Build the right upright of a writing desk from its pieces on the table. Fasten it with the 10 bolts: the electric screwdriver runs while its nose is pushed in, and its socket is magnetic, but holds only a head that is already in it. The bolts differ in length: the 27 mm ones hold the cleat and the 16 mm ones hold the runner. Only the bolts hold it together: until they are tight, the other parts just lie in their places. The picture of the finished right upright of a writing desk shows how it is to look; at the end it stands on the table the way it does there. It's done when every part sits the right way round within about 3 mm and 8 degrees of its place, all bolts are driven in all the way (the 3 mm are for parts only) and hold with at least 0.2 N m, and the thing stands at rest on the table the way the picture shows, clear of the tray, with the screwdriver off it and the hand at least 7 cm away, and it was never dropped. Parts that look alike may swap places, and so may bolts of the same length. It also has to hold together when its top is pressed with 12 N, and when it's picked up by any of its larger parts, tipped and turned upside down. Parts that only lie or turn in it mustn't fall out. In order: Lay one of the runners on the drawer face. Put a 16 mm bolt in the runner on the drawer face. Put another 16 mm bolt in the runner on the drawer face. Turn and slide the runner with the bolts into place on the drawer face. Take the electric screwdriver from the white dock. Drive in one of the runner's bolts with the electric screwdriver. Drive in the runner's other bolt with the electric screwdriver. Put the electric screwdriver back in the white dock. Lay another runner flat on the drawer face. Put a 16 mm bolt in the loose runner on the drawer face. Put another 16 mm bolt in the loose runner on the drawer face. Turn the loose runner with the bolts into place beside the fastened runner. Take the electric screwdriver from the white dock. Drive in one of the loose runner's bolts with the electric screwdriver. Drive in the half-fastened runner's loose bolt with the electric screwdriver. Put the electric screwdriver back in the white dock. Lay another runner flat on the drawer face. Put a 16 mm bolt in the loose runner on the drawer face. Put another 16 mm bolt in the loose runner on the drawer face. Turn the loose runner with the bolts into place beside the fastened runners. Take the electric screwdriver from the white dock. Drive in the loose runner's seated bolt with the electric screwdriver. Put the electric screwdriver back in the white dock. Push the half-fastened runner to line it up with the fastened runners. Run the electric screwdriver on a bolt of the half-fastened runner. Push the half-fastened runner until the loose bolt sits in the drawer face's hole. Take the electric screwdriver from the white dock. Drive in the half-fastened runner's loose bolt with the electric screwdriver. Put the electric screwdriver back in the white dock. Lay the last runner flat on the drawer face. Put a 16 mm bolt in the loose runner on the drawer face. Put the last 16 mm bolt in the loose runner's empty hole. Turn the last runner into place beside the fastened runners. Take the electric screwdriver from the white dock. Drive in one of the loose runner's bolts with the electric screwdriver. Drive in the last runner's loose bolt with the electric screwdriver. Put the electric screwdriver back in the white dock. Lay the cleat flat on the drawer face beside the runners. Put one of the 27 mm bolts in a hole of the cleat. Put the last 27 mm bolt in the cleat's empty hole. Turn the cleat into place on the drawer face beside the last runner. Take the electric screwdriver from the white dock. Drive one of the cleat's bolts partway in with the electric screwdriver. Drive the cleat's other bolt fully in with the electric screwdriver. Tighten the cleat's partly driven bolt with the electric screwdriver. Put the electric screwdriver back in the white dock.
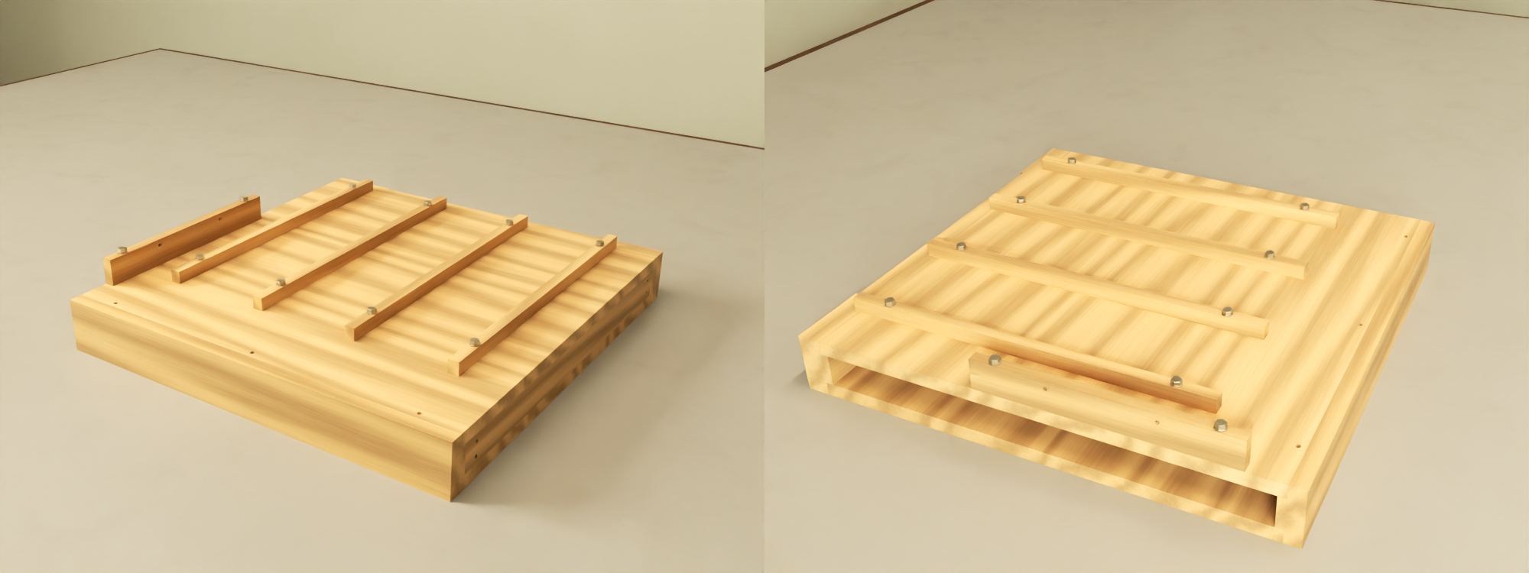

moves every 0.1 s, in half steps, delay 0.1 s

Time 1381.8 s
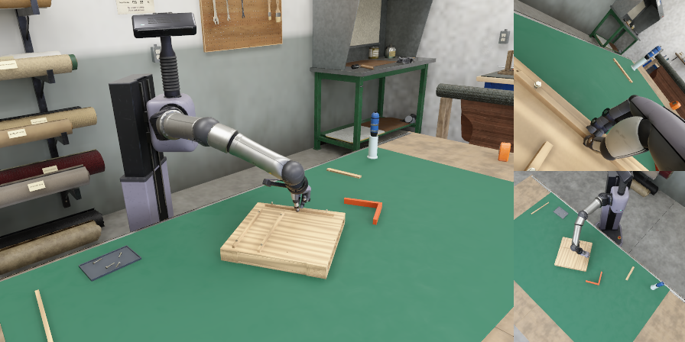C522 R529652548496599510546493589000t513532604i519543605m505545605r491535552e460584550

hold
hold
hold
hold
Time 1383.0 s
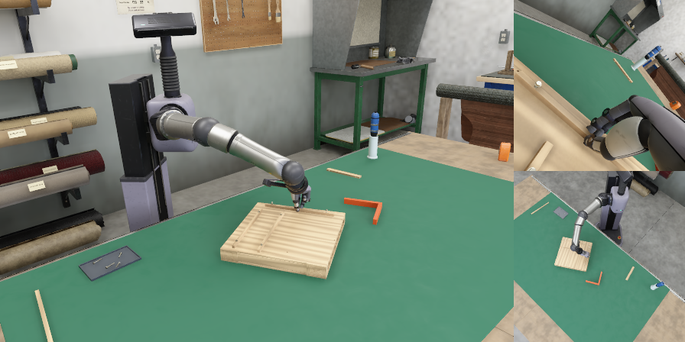C522 R529652548496599510546493589000t513532604i519543605m506546605r491535552e460584550

hold
hold
hold
hold
hold
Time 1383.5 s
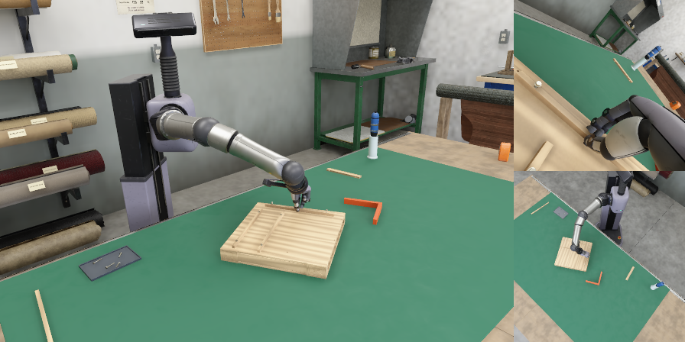C522 R529652548496599510546493589000t513532604i519543605m506546605r491535552e460584550

hold
hold
hold
hold
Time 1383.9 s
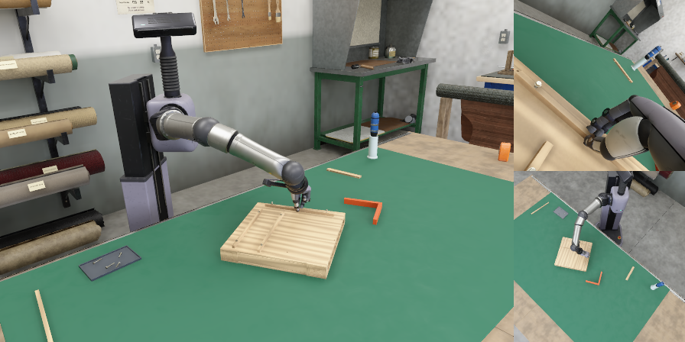C522 R529652548496599510546493589000t513532604i519543605m506546605r491535552e460584550

hold
hold
hold
hold
hold
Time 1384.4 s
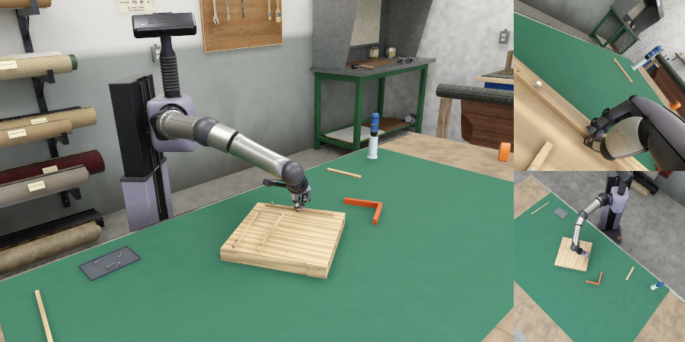C522 R529652548496599510546493589000t513532604i519543605m506546605r491535552e460584550

hold
hold
hold
hold
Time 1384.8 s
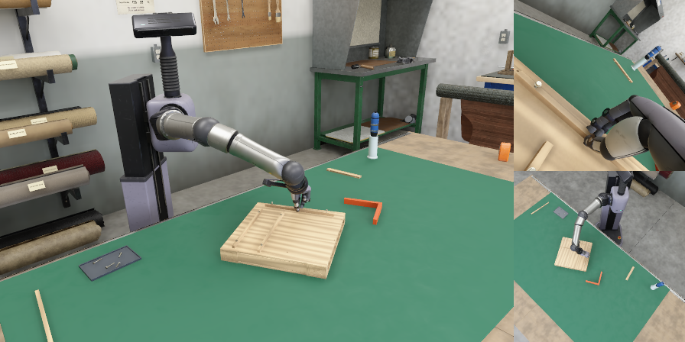C522 R529652548496599510546493589000t513532604i519543605m506546605r491535552e460584550

hold
hold
hold
hold
hold
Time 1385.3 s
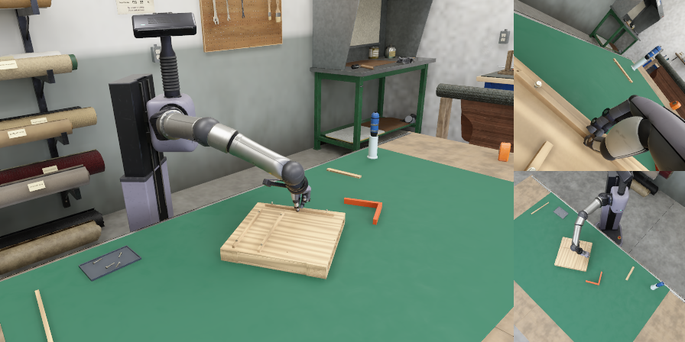C522 R529652548496599510546493589000t513532604i519543605m506546605r491535552e460584550

hold
hold
hold
hold
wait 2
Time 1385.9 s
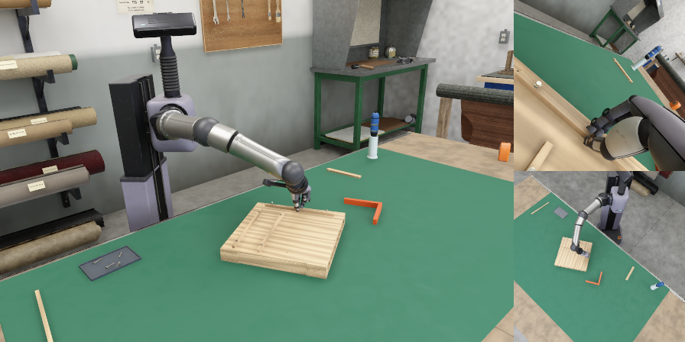C522 R529652548496599510546493589000t513532604i519543605m506546605r491535552e460584550

hold
hold
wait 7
Re495512495
Re490520491
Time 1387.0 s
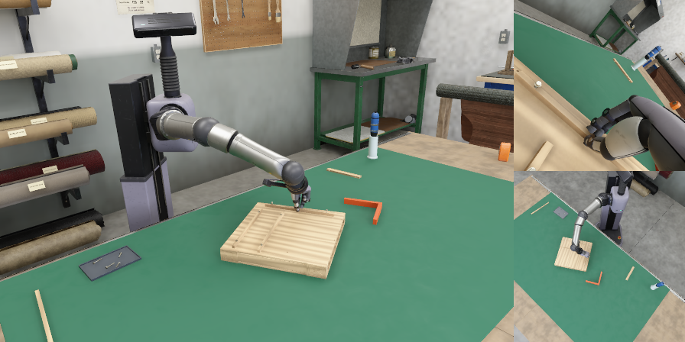C522 R529652548496599510546493589000t513532604i519543605m506546605r491535552e460584550

Re487524488
Re487526486
hold
Re490522491
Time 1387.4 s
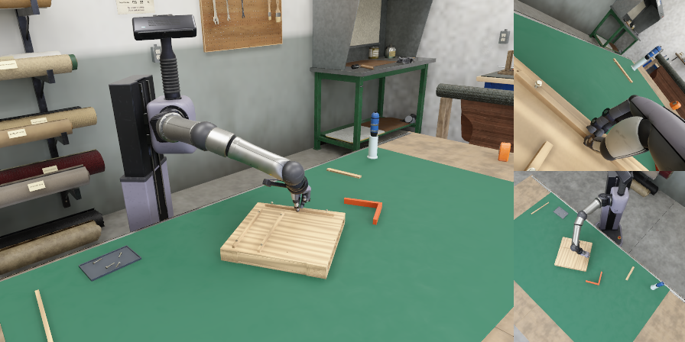C522 R529652548496599510546493589000t513532604i519543605m506546605r491535552e458587548

hold
hold
hold
hold
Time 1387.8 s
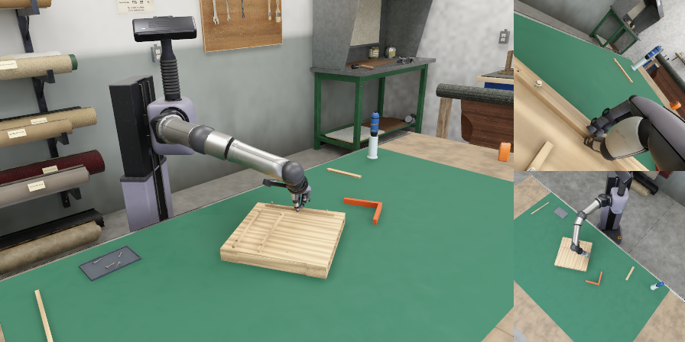C522 R529652548496599510546493589000t513533604i519543605m506546605r491535552e457590547

Ri500498499
hold
hold
hold
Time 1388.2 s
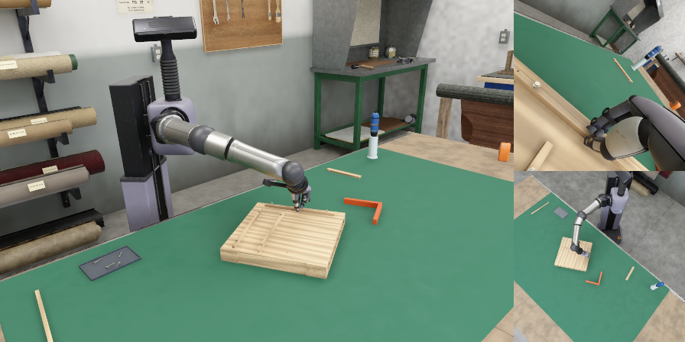C522 R529652548496599510546493589000t513533604i520543605m506546605r491535552e457590547

R499490502t500503500r500500499
R499480502
R500466500500504500500t500504499
R499456496500508500500r500500499
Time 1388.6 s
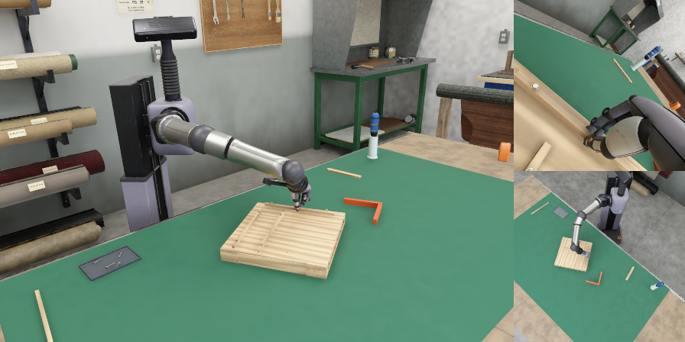C522 R529651548496599510546493589000t512532605i520543605m506546605r491535551e457589547

R498460485501518498500i500498500m500498500
R496470474501528498500t501504499
R494484467501536498500
R493492465500540500500i499497499m499497499
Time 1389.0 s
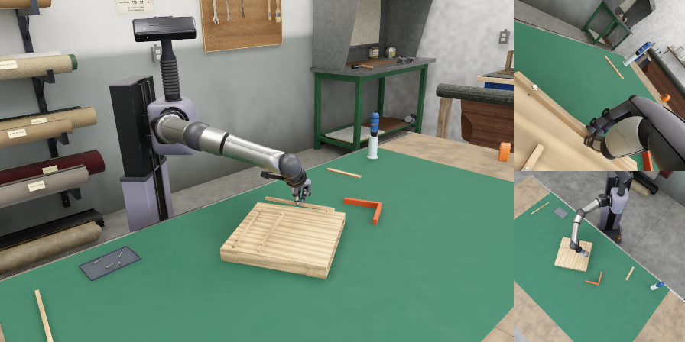C522 R529645546498599510555493583000t513533604i520543606m506546606r491535551e454586546

R492496467500542500500
R492498467500542500500
R492498467501542498500m500498499
R493498465501542498500
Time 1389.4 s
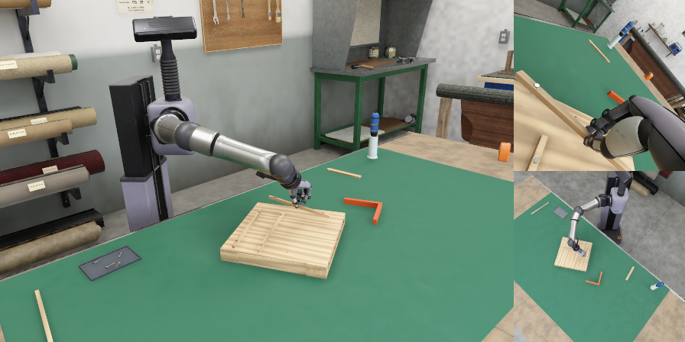C522 R528645540500599511572493569000t513532605i520543605m505545605r491535551e447585542

R493498465501542498500
R493498465501542498500
R493496465500542500500
R493496465500542500500
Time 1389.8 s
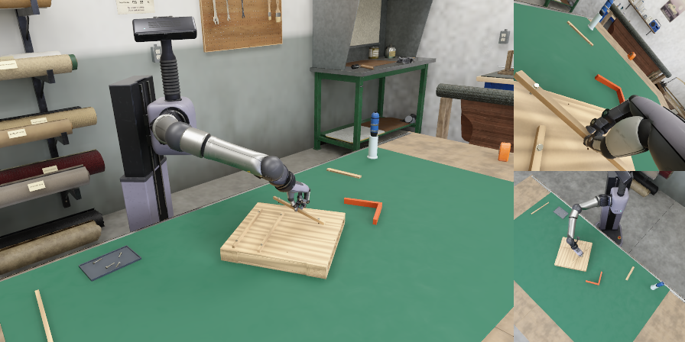C522 R527645534503599511586492551000t513532605i520543605m505545605r491535551e441584539

R493498465500542500500
R495498465501542498500
R495498465501542498500
R495498465499542498500
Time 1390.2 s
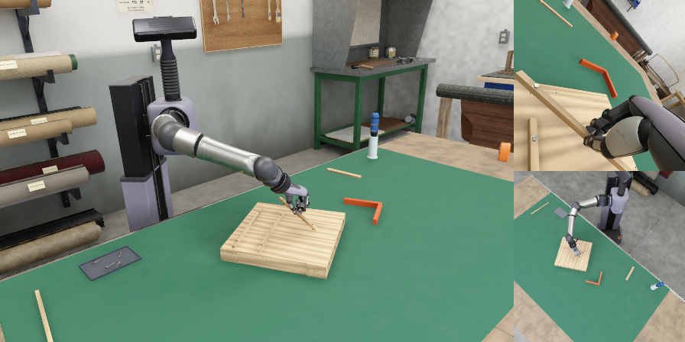C522 R527645528506599510595491529000t513532605i520543605m505545605r491535551e436583538

R493498463498542499500
R493496465500542500500
R493496465500542500500e484492498
R493498465501542498500
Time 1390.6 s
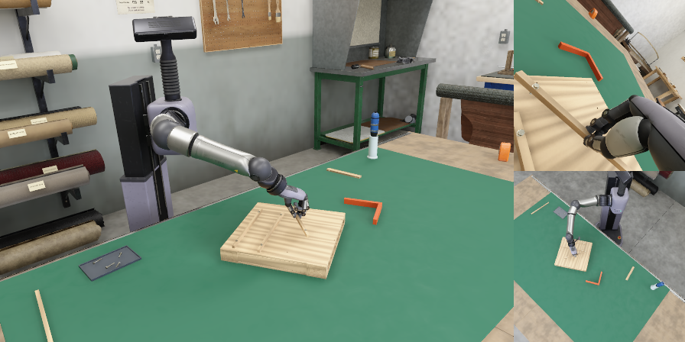C522 R526645522508599508599491507000t513532605i520543605m505545605r491535551e432581537

R493500465500542500500
R495498465500542500500
R494498467498542499500
R494496467498542499500
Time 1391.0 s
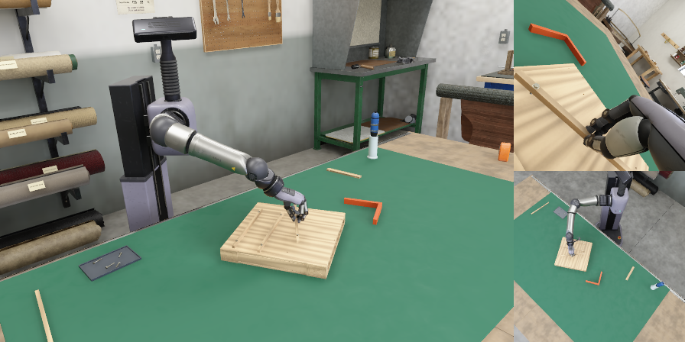C522 R525645517510599506598491484000t513532605i520543605m505545605r491535551e431579538

R494500467499542498500
R496506468501540498500
R496514474501530498500
R498520485500518500500
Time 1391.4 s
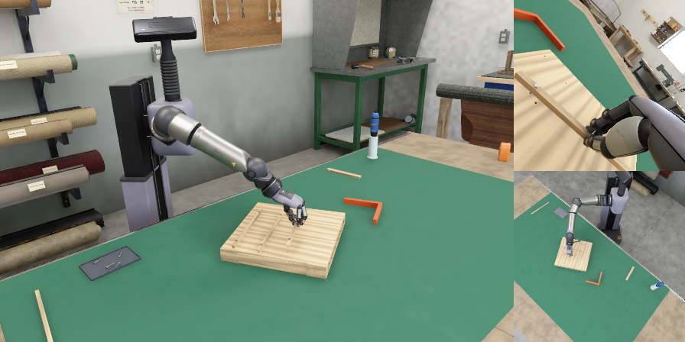C522 R525645511512599504592490463000t513532605i520543605m505545605r491535551e434572540

R498518493
hold
hold
hold
